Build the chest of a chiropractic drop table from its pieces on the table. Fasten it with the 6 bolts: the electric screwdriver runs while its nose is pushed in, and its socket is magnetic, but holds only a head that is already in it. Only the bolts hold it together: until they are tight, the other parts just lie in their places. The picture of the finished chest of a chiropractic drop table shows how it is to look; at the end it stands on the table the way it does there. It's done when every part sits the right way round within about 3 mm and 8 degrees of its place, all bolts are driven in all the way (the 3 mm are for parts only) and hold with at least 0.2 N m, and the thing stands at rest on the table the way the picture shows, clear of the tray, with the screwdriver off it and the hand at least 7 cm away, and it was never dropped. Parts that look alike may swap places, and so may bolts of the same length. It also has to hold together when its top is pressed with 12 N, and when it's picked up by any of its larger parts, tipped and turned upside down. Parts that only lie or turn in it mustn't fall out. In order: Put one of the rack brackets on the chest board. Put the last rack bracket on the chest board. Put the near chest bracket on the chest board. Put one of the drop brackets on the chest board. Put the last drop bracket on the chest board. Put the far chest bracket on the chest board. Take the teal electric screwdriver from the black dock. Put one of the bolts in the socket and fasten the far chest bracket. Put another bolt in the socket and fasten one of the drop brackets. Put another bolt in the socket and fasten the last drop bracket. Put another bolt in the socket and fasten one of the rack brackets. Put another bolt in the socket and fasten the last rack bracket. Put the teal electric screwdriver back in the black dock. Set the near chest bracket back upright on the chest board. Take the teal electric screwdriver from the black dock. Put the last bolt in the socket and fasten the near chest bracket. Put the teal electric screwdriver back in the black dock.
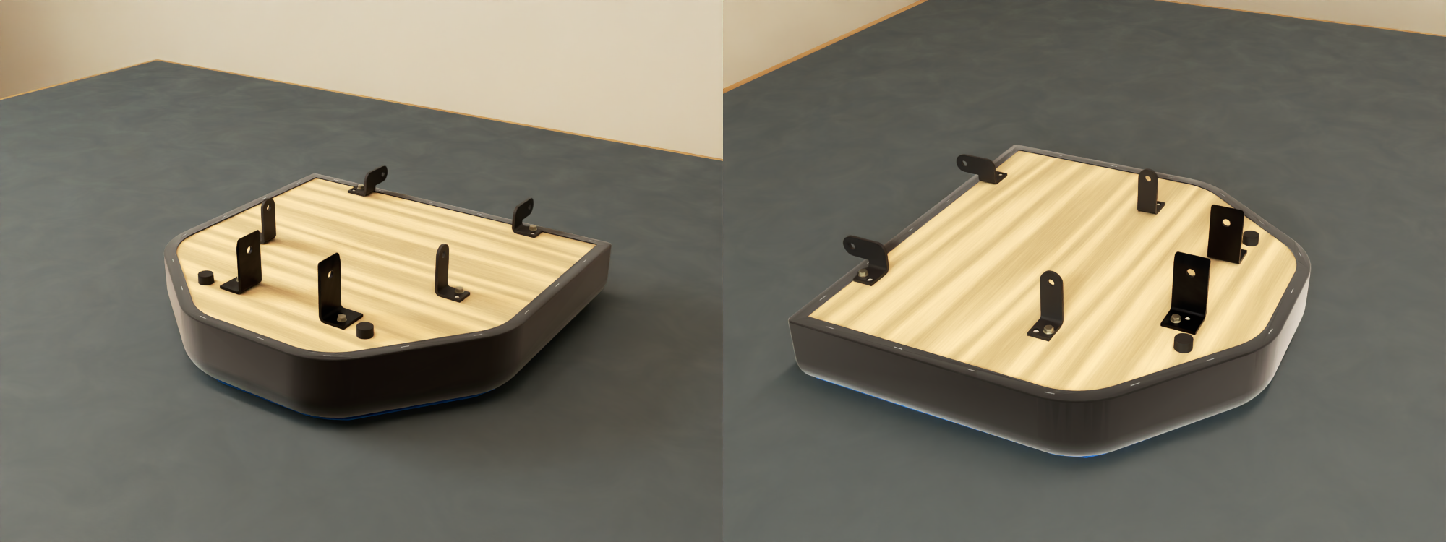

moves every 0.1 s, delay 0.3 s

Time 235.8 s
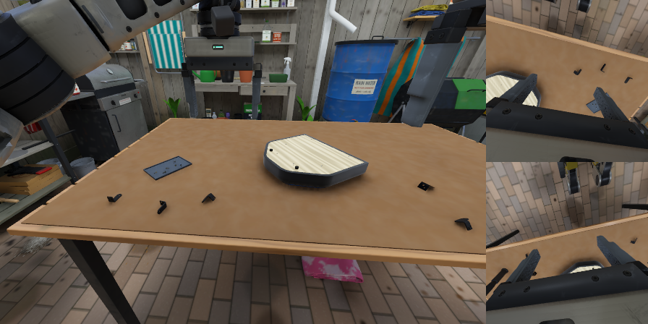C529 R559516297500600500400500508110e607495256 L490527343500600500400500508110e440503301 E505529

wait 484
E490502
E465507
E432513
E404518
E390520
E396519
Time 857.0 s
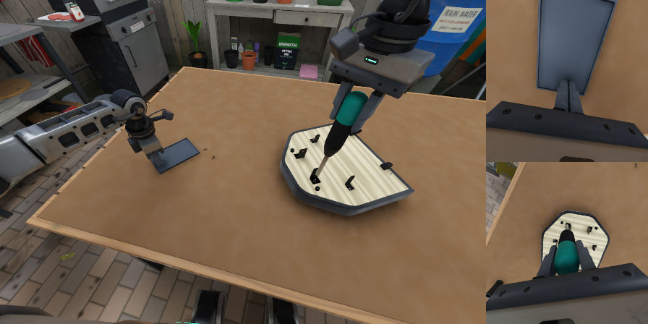C550 R546556321499600500437500577035e604503278 L431618349501600500559499420002e394556286 E504550

R473484493 L545479498505510475500
R471485499e477486511 L551482498507511472500
R470487506 L554484498508511470500
R471490512 L554485498509510470500
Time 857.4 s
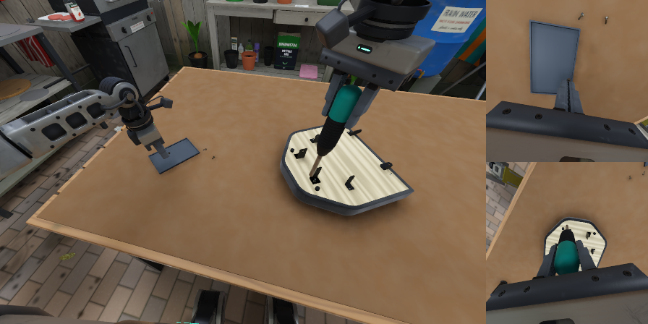C550 R538550316499600499436500577035e599499280 L443608348524597503550490414002e393556284 E504550

R472494517 L555486497511510470500
R473496521 L555488497513509469500e514531490
R475497524 L553490497513507469500
R478499526 L550493497513506471500
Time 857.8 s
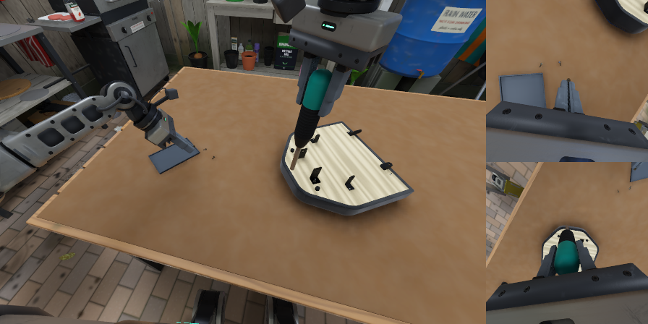C550 R525546320499600499437500577035e587495287 L467601347564576507529484406002e395564281 E504550

R481502528 L547495498512505476500
R483504530 L541496499509503481500
R485504530 L534497500506501488500
R488504527 L526499500504501494500
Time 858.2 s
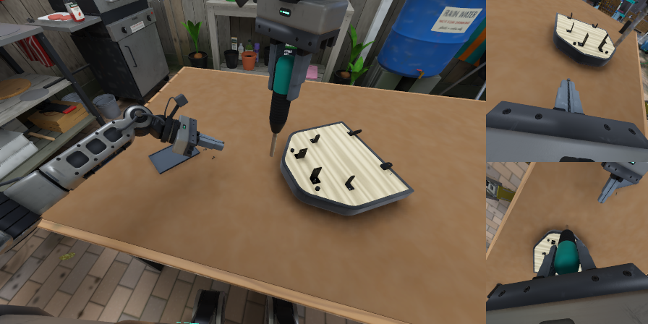C550 R514545330499600499437500577035e574497293 L489597346591540510513494401002e405578278 E504550

R491504522 L517499500
R494503517 L510500500
R496501512 L505500500500500500500
R498500507 L503500500
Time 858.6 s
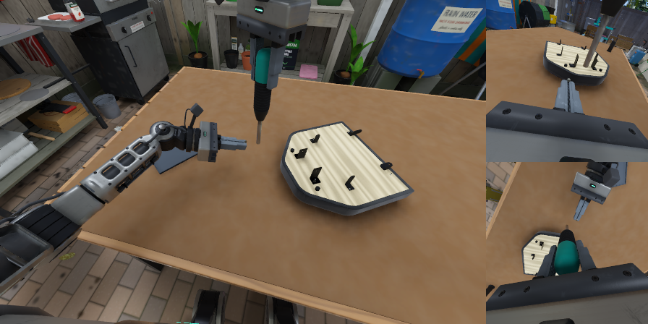C550 R508548343499600499437500577035e563500297 L503596346597524510510500401002e414583278 E504550

hold
R500499500 L500500500
hold
hold
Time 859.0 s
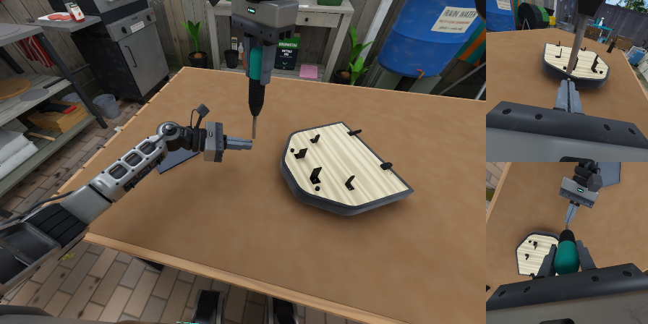C550 R507549347499600499437500577035e559502298 L505596346597524510510500401002e415584279 E504550

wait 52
L502499500500500499500
L503497501500500497500
L503494502500500496500
L503493502500500497500
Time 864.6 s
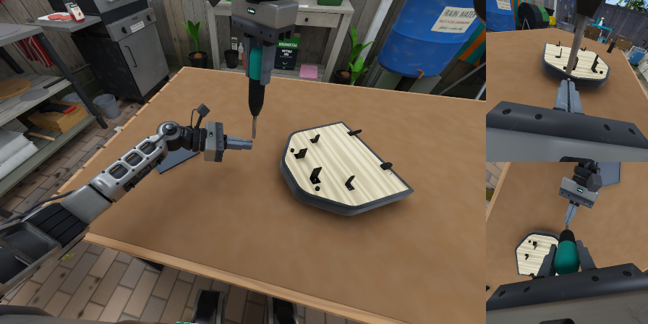C550 R506549347499600499437500577035e559502298 L505596346597524510510500401002e415584279 E504550

L502491501501499498500
L501491501
L500492500500500499500
L501493500
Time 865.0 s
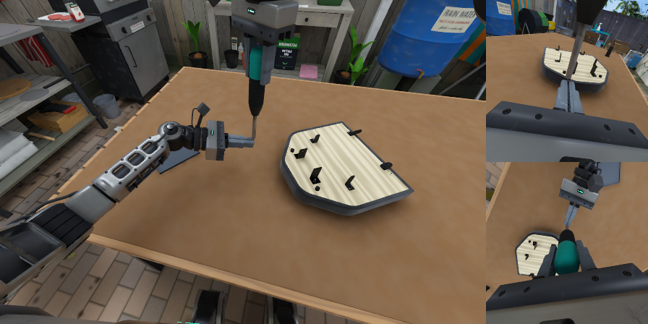C550 R506549347499600499437500577035e559502298 L506594347598519510510500400002e416584279 E504550

L501494501501500497500
L501495501501500495500
L501496500501500492500
L502497500501500490500
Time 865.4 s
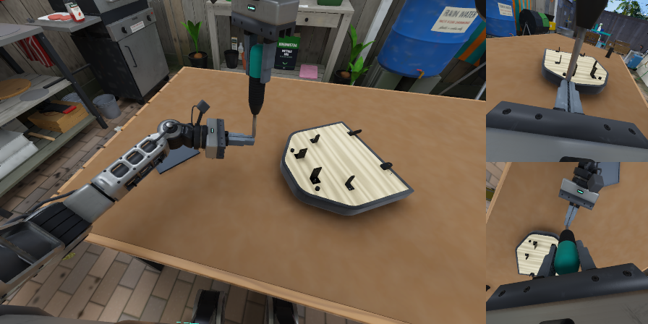C550 R507548347499600499437500577035e559501298 L507592347598519510511500401002e416584279 E504550

L502497501501500490500
R500503500 L501498500501500491500
L501497500501500493500
hold
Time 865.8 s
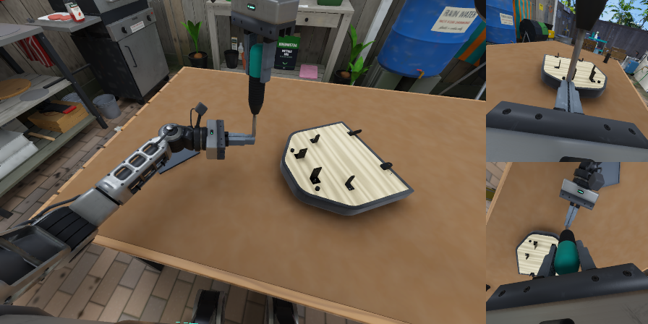C550 R507548347499600499437500577035e559501298 L507592347599510510511500401002e419586278 E504550

L501499500500500498500
L500500499
L500502499
L500502500
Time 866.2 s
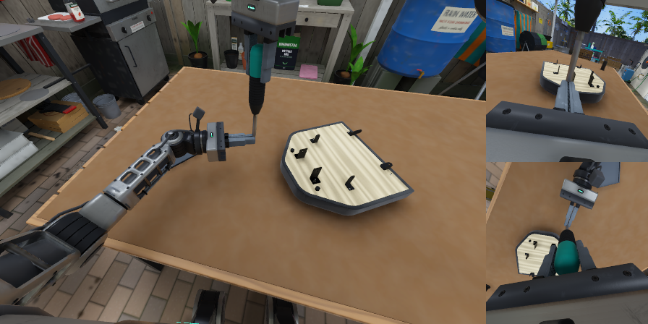C550 R507548347499600499436500577035e559501298 L507591347599501510510500401002e422589276 E504550

L500502500
hold
hold
hold
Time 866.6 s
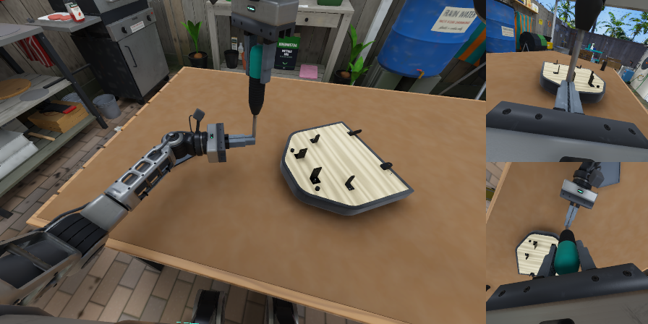C550 R506548347499600500437500577035e559502298 L507592347599500510510500401002e422589276 E504550

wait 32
L500500500500500500515
L500500500500500500508
hold
hold
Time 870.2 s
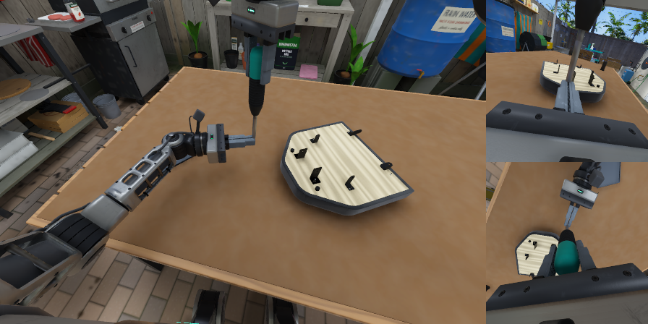C550 R507549347499600499437500577035e559502298 L507593347599500510510500401002e422589276 E504550

R500499500
L499500499
L498501499
R501498500 L496501499
R506497501500501499500 L493502499
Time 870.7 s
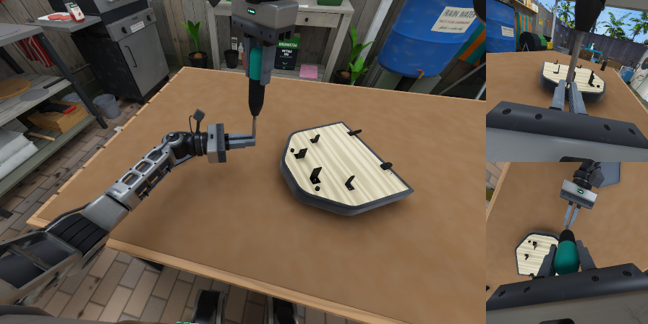C550 R506549347499600499437500577035e559502298 L507593347599500510510500401010e422589276 E504550

R514496504500504499500 L491501498
R523494508500507500500 L491501499
R533493510500510500500e518495496 L491501499
R540494512500513500500 L491501499
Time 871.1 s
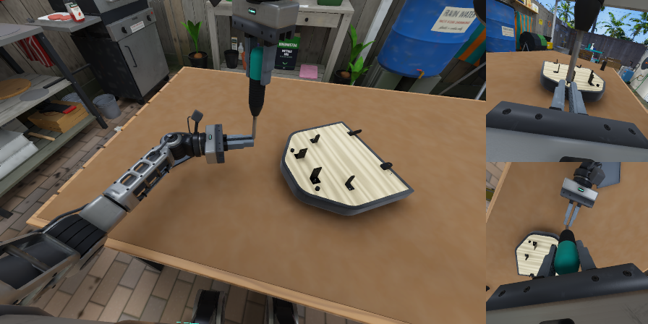C550 R508549348499600499437500578035e560502298 L505593347599500510510500401010e421589275 E504550

R544495514501514500500 L491500499
R546497514501514500500 L493501500
R546499514500514500500 L495501500
R545502513500514500500 L497500499
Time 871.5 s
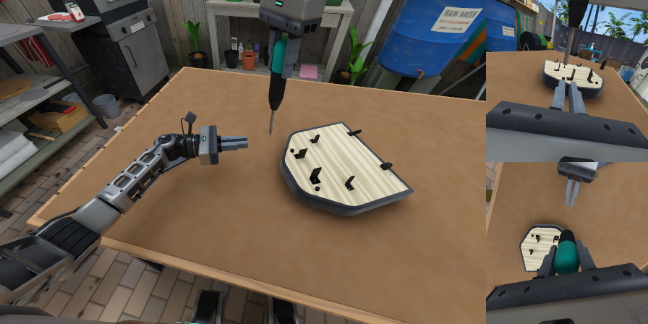C550 R523547353499600499451500587035e569501296 L501594347599500510510500401010e419589274 E504550

R543507513500513500500
R539512512500512500500
R530518509500509499500
R519520506500506499500
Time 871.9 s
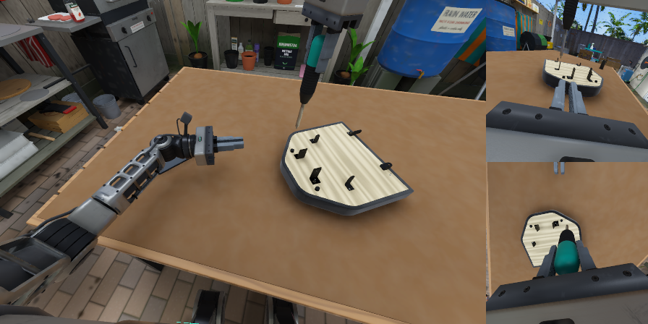C550 R543548359499600500471500596035e577503295 L499594346599500510510500401010e418589274 E504550

R509519502500503500500
R504516500
R501511499
R500506500
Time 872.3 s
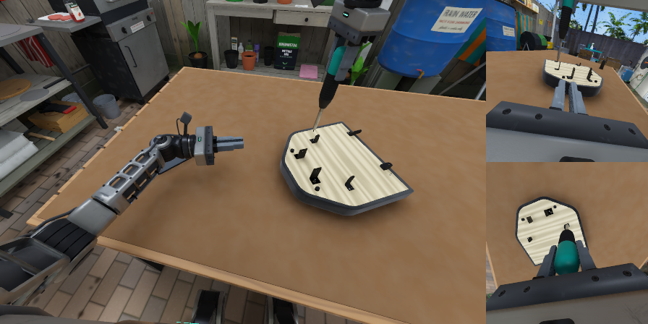C550 R554555362499600500482500598035e580507295 L499594346599500510510500401010e418589274 E504550

R500502500
R500501500
hold
hold
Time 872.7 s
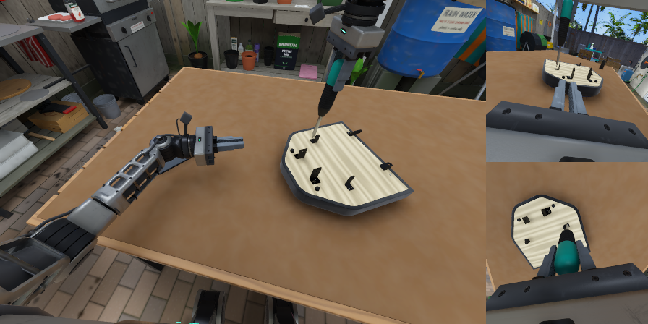C550 R555561362499600500483500599035e582510295 L499594346599500510510500401010e418589274 E504550

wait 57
R500499499
R500500499
R500502500
R500504500
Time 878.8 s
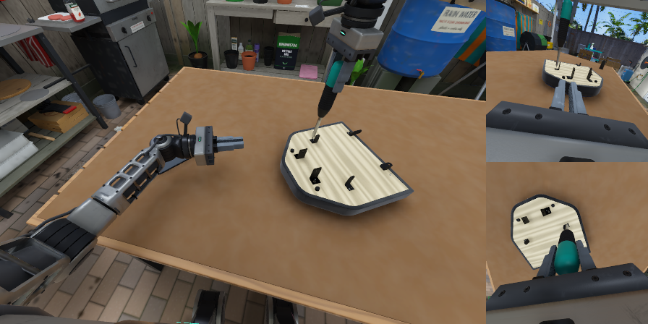C550 R555561362499600500483500599035e582510295 L499594346599500510510500401010e418589274 E504550

R500504499
R500503499
R500502500
R500502500
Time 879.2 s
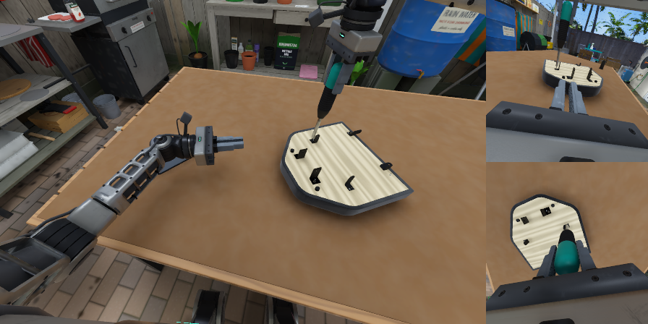C550 R555563362499600500483500599035e583511295 L499594346599500510510500401010e418589274 E504550

R500501500
R501500500
hold
R500499499
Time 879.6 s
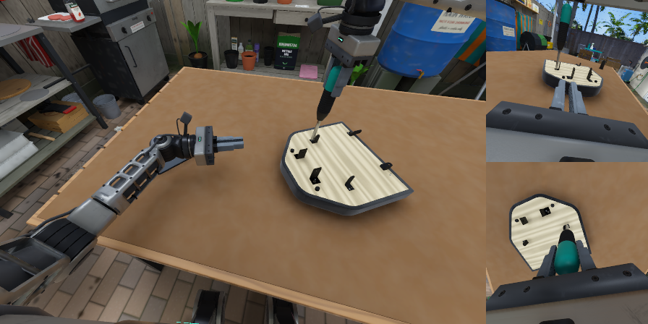C550 R555564362499600500483500599035e583511295 L499594346599500510510500401010e418589274 E504550

hold
hold
hold
hold
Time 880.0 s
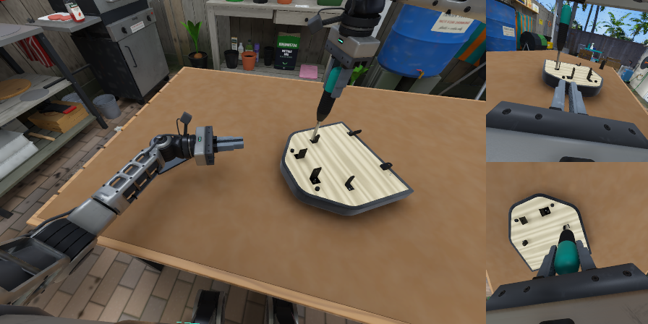C550 R555565362499600500483500599035e583511295 L499594346599500510510500401010e418589274 E504550

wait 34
R500499500
R500501500e498498500
R500503500
R500505500
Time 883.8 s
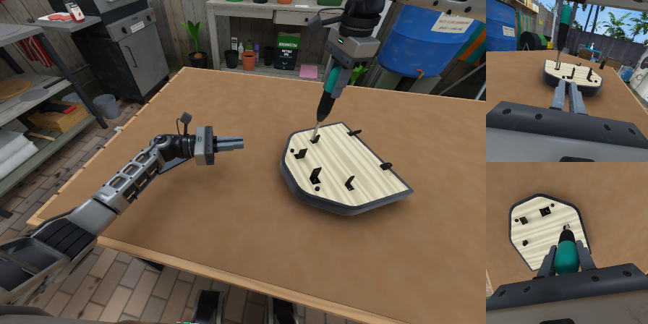C550 R556565362499600500483500599035e583511295 L499594346599500510510500401010e418589274 E504550

R500508501
R500508501
hold
R500507500
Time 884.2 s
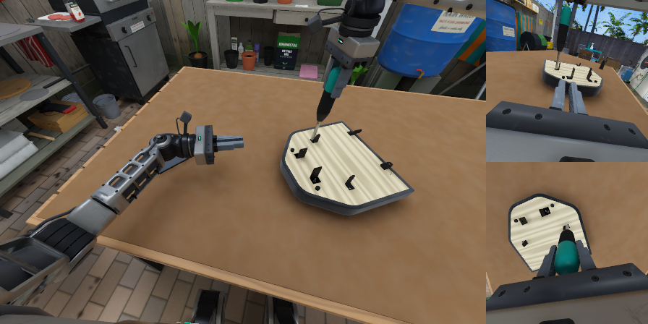C550 R555565362499600500483500599035e583511295 L499593346599500510510500401010e418589274 E504550

hold
R500507500
hold
hold
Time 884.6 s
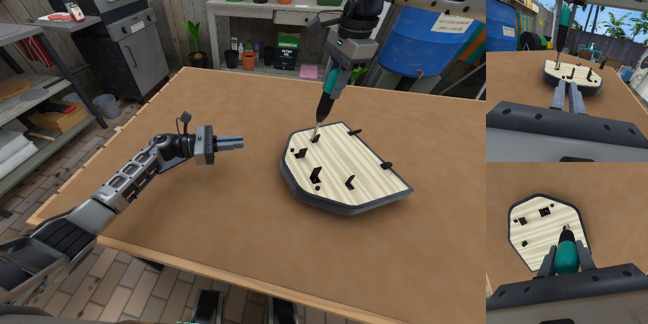C550 R555565362499600500483500599035e583511296 L499593347599500510510500401010e418589274 E504550

hold
R500507500
hold
hold
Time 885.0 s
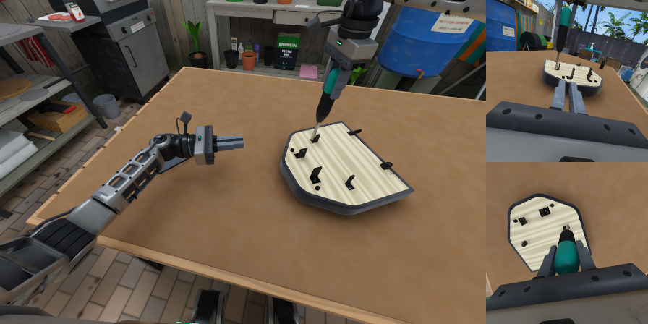C550 R555566362499600500483500599035e583511296 L499593346599500510510500401010e418589274 E504550

hold
hold
hold
hold
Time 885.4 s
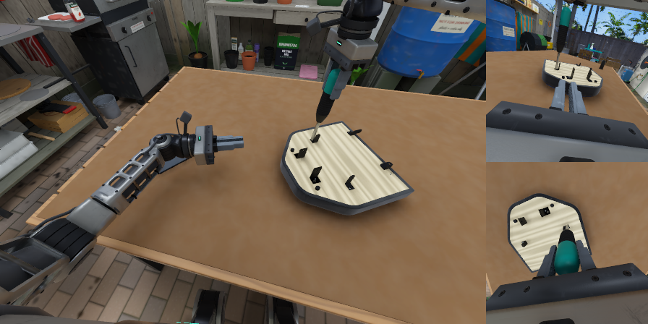C550 R555566362499600500483500599035e583511296 L499593346599500510510500401010e418589274 E504550

R501507500
hold
R500507500
hold
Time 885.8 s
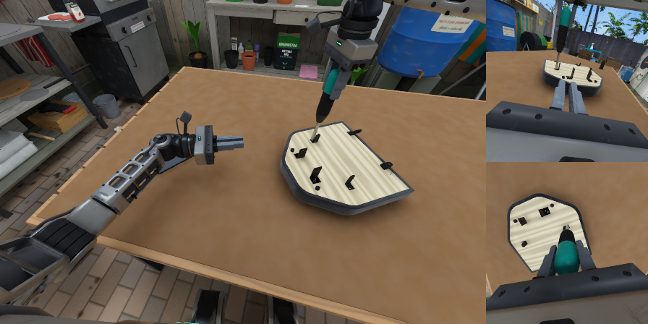C550 R555566362499600500483500599035e583511296 L499593346599500510510500401010e418589274 E504550

hold
R500507500
hold
R500507500
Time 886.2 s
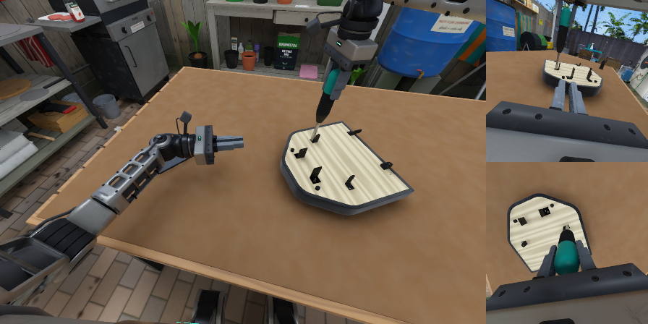C550 R555566362499600500483500599035e583511296 L499593346599500510510500401010e418589274 E504550

hold
hold
R500507500
hold
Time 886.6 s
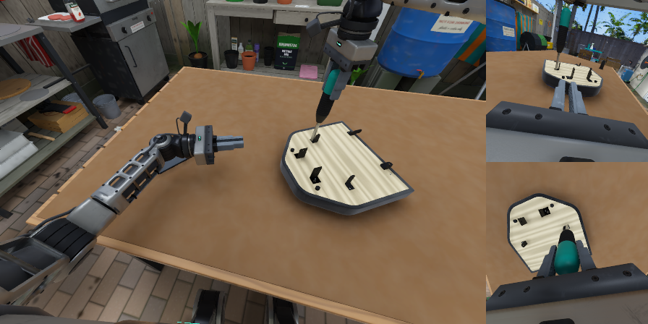C550 R555566362499600500483500599035e583511296 L499593346599500510510500401010e418589274 E504550

hold
R500508500
hold
hold
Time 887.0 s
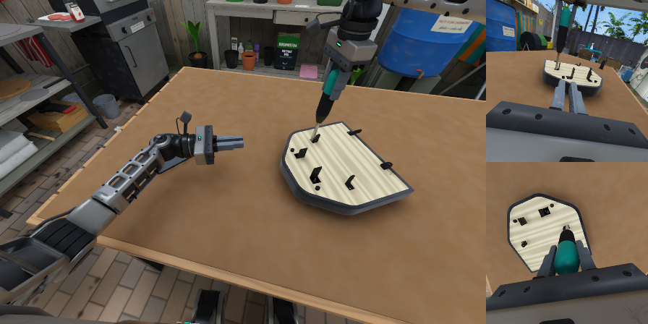C550 R555566362499600500483500599035e583511296 L499593346599500510510500401010e418589274 E504550

L500501501
hold
hold
hold
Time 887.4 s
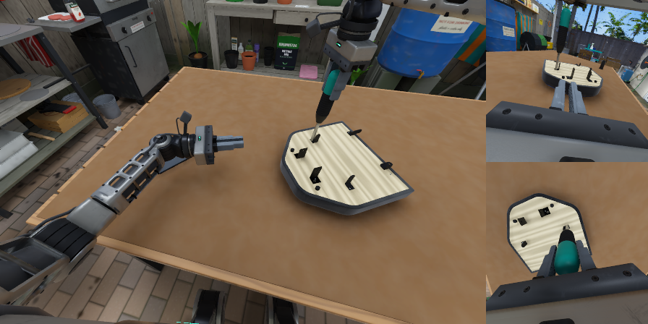C550 R555566362499600500483500599035e583511296 L499593347599500510510500401010e418589274 E504550

hold
hold
hold
hold
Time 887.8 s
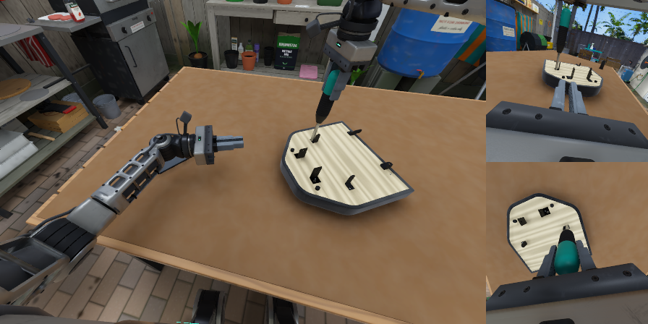C550 R555566362499600500483500598035e583511296 L499593347599500510510500401010e418589274 E504550

hold
hold
hold
hold
